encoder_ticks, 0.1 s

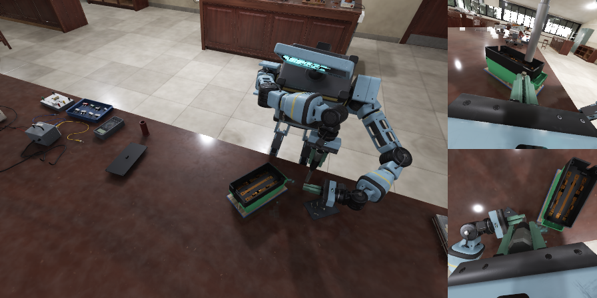R joints 136 -10 -83 54 -90 98 -114, 564 98 318, 21 0 -98, -2 -100 0, 29. L joints 85 43 -68 80 -27 56 -94, 561 107 144, 0 -99 -12, -100 0 0, 4. Torso joints 383. Base. Camera 1265 -17 1009, -65 -26 -72, -39 92 1
3590,1933,1099,2668,1028,3158,751,29,3015,2537,1269,2955,1746,2686,980,4,383,0,0,2048

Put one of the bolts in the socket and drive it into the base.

3591,1933,1100,2668,1029,3159,751,19,3015,2537,1269,2956,1746,2686,980,0,383,0,0,2048
